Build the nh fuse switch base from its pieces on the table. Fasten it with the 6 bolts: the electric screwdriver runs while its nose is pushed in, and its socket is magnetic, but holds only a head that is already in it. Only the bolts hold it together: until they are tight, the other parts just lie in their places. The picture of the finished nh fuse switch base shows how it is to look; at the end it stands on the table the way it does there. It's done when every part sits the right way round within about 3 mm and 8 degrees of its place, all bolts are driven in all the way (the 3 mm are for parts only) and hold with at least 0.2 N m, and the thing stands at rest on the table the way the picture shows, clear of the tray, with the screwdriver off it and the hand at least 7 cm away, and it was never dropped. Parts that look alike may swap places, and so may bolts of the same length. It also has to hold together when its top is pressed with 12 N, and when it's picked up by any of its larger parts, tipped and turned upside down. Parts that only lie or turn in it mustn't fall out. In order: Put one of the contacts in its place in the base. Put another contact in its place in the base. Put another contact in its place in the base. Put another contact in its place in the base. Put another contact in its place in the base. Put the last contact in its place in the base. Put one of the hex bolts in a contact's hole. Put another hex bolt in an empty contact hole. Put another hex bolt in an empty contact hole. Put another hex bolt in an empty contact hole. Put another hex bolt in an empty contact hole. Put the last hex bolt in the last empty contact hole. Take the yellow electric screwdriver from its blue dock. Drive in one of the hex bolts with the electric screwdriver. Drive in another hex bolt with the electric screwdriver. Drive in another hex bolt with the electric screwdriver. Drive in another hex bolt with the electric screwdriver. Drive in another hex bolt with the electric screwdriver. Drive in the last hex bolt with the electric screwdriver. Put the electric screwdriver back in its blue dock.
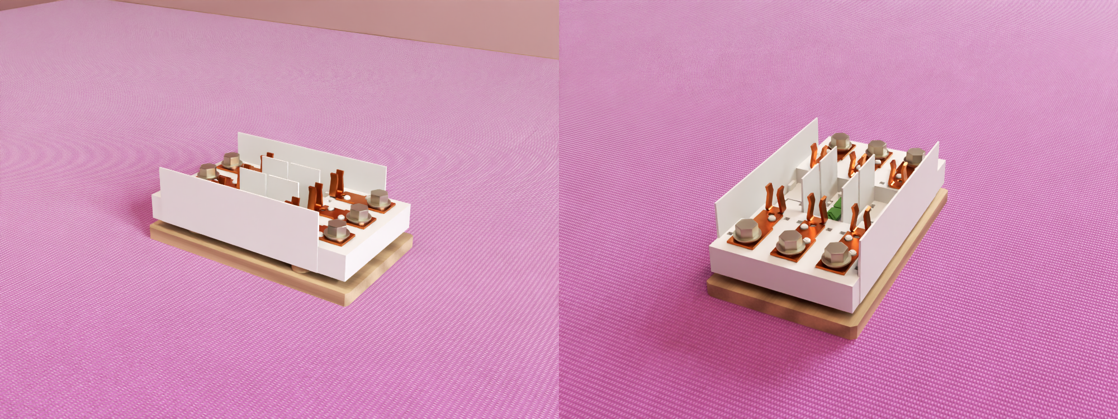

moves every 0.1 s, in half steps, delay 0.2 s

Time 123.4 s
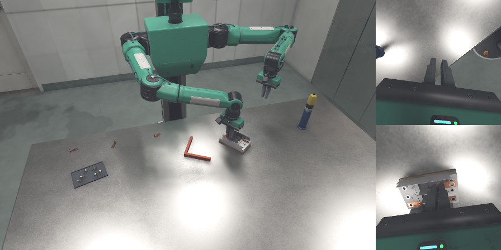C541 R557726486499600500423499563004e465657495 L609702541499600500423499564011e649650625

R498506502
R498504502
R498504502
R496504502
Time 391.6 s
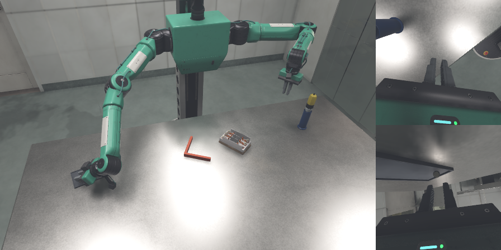C541 R386728428421557520476500403020e426660503 L640702549499600500423499564011e680649633

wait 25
R500496502500500496500
R500492502499502492500
R498490502495504486500
R498492504493504480500
R498498504495502484500
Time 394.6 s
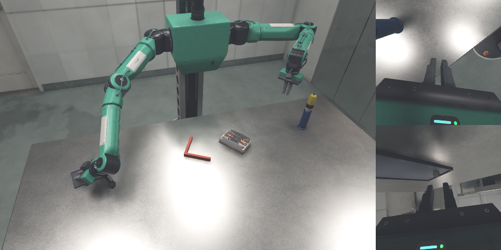C541 R386727427423560520475500403020e425659503 L640702549499600500423499564011e680649633

R500506504499502492500
R502508502
hold
hold
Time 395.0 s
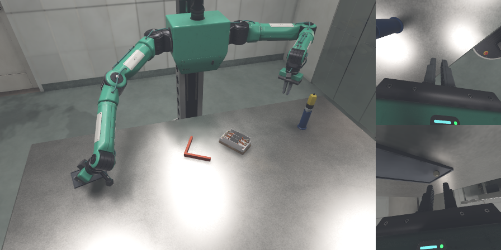C541 R385728428429568520473500404020e422657504 L640702549500600500423499564011e680649633

R498498504
hold
hold
hold
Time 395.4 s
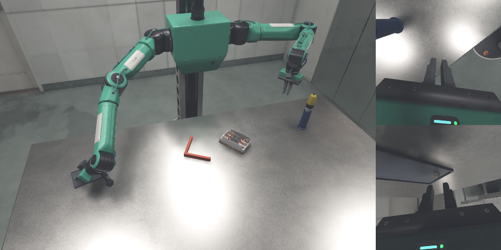C541 R385728428429568520473500404020e422657504 L640702549500600500423499564011e680649633

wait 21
R500502502
R498510502
R498516504498498500500
R496520506
R496518506
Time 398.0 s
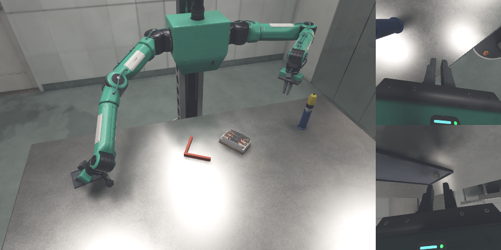C541 R385729427429568520473500404020e423659504 L640702549499600500423499564011e680649633

R498518504500500500503
R498512504
R498506504500498500496
hold
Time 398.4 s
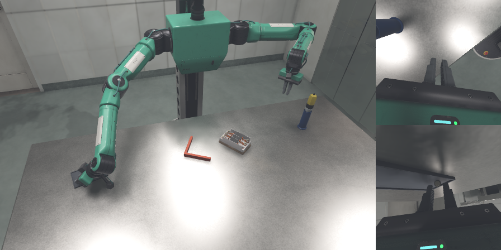C541 R384733428429568519474500404023e423661504 L640702549500600500423499564011e680649633

hold
hold
R500498502500500498495
hold
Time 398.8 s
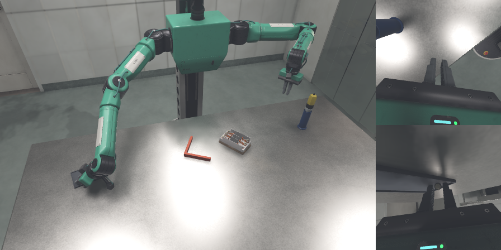C541 R384734428429568519475500403019e423661504 L640702549500600500423499564011e680649633

R500498502500500500495
hold
hold
hold
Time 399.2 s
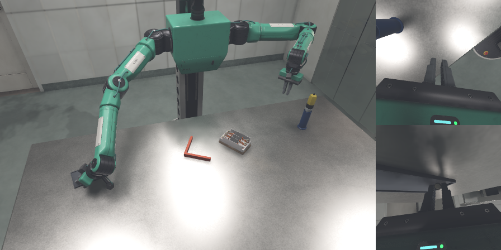C541 R384734428429568519474500403014e423662504 L640702549500600500423499564011e680649633

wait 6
R500496504
R500492504
R500484504
R502474504
R512466505504494498500
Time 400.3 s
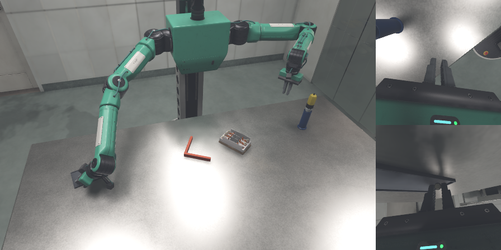C541 R384734428429568519475500403014e423661504 L640702549499600500423499564011e680649633

R539466513514482493500
R567472518525468488500
R587482526531458484500
R596490528537454482500
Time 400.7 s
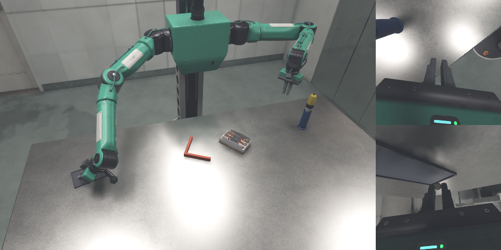C541 R392727430430570516487510401014e416653506 L640702549500600500423499564011e680649633

R600492527537450482500
R602494527537448484500
R600494527535448484500
R602494527535448486500e519480491
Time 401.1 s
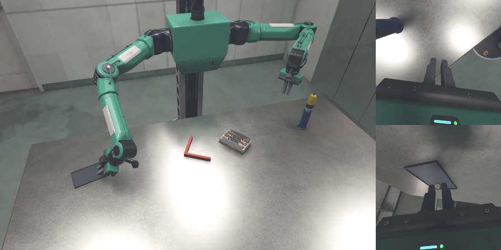C541 R412725435434574510524534409014e414647507 L640702549499600500423499564011e680649633

R600492527535448488500 Le500506496
R602494527535446488500e527486488
R602496527535446488500 Le500510496
R601490525531446490500e535486486
